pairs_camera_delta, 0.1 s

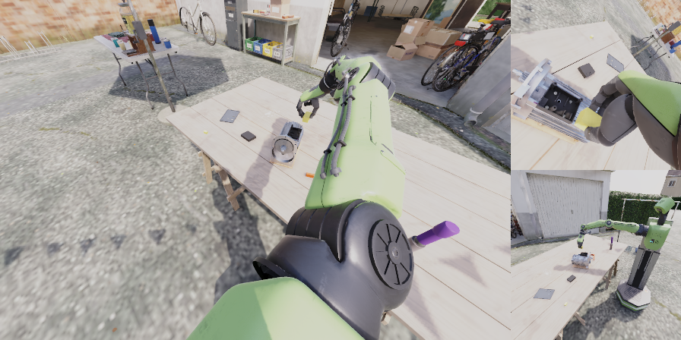R 236 -251 776, 15 59 79, -87 -30 39, 22, tips 15 28 124, 24 65 125, 6 66 125, -10 42 56. Base. Head -48 50. Camera 670, 0 -65 -76

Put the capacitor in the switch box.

position x=-34 y=-4 z=+2 rotation rx=+0.1 ry=-1.3 rz=-1.9 grip=-15 thumb thumb_x=+0 thumb_y=+6 thumb_z=-2 index index_x=-1 index_y=-3 index_z=-1 middle middle_x=+0 middle_y=-4 middle_z=-1 ring ring_x=+0 ring_y=+0 ring_z=+0 | base forward=-12 left=+0 turn_left=-1.0 | head pan=+0.1 tilt=+0.0
